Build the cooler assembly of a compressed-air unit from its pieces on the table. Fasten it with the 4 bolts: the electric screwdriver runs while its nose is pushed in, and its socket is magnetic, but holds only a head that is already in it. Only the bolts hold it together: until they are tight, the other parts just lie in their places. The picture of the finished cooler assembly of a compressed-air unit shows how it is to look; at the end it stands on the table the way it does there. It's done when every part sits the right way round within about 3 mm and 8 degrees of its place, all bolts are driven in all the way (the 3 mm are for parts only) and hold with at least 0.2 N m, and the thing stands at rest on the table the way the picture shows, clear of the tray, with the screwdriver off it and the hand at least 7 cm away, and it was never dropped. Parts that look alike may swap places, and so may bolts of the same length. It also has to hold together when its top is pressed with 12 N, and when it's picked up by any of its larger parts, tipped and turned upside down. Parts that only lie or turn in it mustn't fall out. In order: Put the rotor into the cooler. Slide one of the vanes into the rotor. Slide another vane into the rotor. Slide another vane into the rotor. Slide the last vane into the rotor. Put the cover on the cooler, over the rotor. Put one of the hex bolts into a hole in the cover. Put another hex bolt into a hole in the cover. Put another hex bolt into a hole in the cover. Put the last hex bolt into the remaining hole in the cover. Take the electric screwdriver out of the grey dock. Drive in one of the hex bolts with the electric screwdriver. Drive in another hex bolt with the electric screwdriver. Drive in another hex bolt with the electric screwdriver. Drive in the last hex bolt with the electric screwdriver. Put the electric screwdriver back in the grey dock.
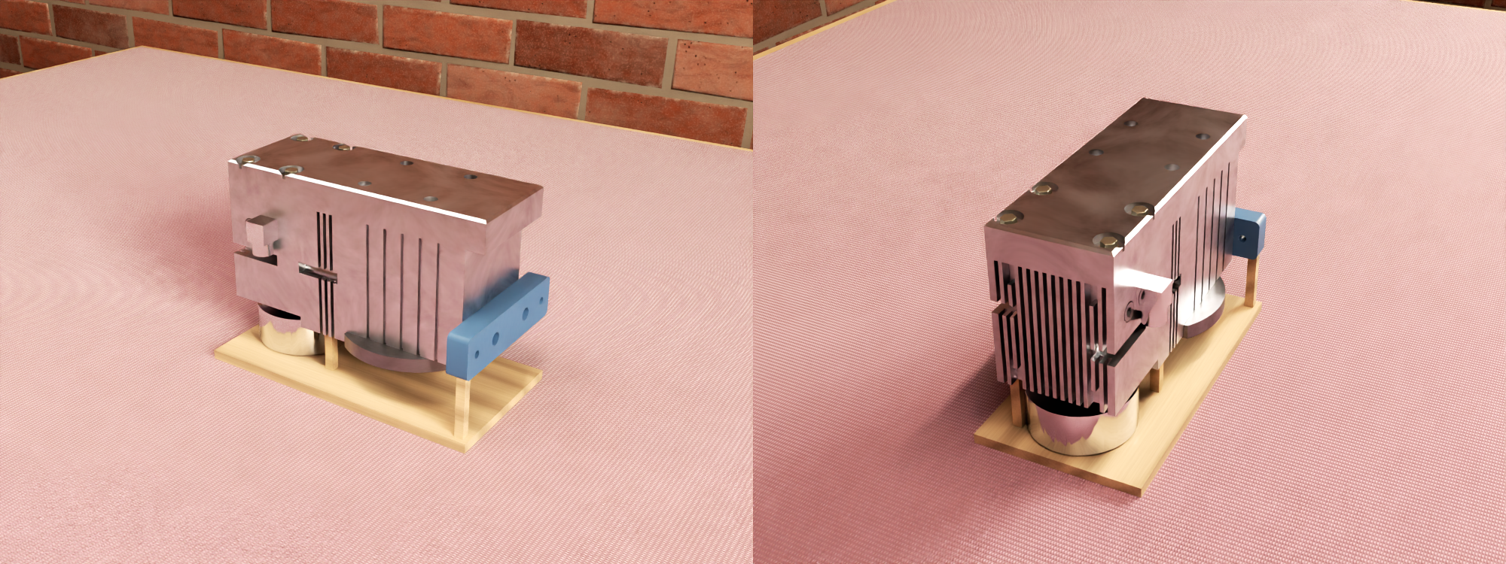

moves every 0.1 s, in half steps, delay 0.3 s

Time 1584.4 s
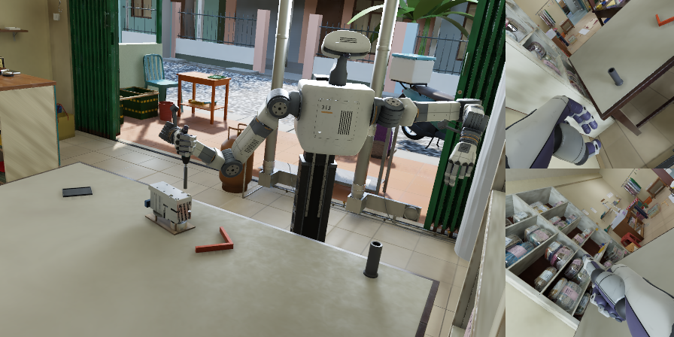C520 R466608613593497463463494407000t564595579i522535568m505531563r489533569l472542575e487655695 L682622604500600500556500583016t515469624i523438625m506438625r490460566l479461560e729576698

hold
hold
hold
hold
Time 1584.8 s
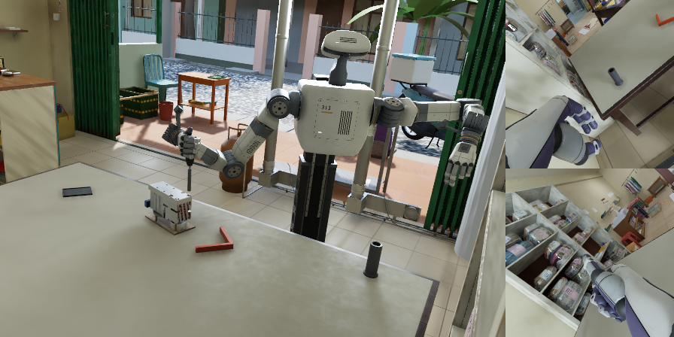C520 R469609610593497463463494407000t564595579i522535568m505530563r489533568l472542575e489656694 L682623604500600500556500583016t515469624i523438625m506438625r490460566l479461560e729576698

hold
hold
R500498500501500502500
hold
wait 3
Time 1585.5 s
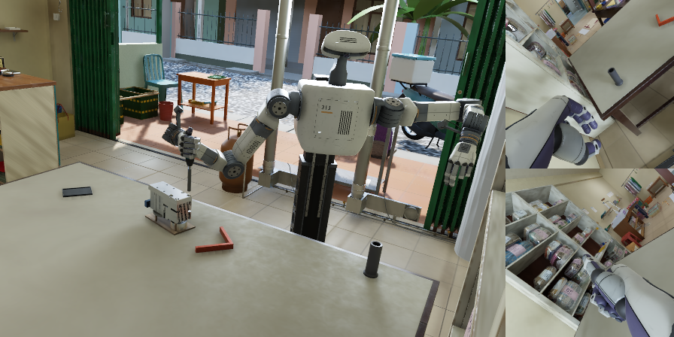C520 R469609610593498463463494407000t564595579i522535568m505530563r489533568l472542575e489656694 L682623604500600500556500583016t515469624i523438625m506438625r490460566l479461560e729576698

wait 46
R500502500
R500506500
R500510500
R500512500
R500512500
R500512500
R500512500
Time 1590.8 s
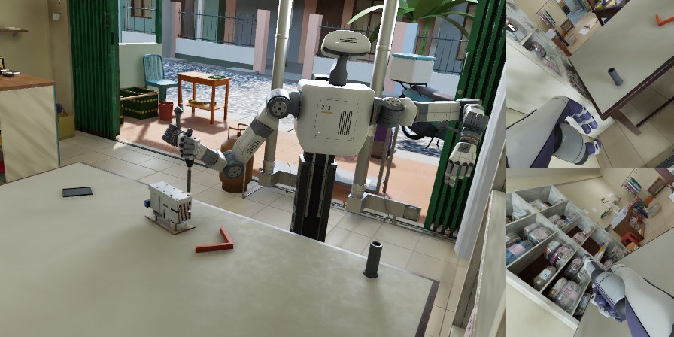C520 R469610610593498463463494407000t564595579i522535568m505530563r489533568l472542575e489656694 L682623604500600500556500583016t515469624i523438625m506438625r490460566l479461560e729576698

R501512502
R500514500
R499510498500500500500
R499510498
